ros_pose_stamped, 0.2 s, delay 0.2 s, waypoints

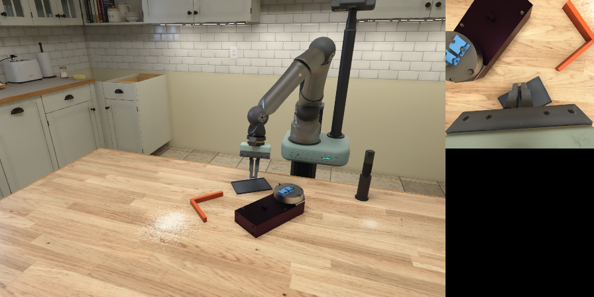R 549 -140 85, 20 0 -98, 17 -99 3, 6. Base. Camera 1518 95 608, -87 -32 -38, -34 94 -2
pose: {position: {x: 0.5487, y: -0.1405, z: 0.0847}, orientation: {x: 0.991, y: 0.086, z: 0.100, w: 0.008}}
gripper: {position: 0.0060}
base: {forward: 0.0000, left: 0.0000, turn_left: 0.000}

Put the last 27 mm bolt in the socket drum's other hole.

pose: {position: {x: 0.5790, y: -0.0619, z: 0.1191}, orientation: {x: 0.975, y: -0.036, z: 0.217, w: 0.039}}
gripper: {position: 0.0000}
base: {forward: 0.0000, left: -0.0001, turn_left: 0.000}
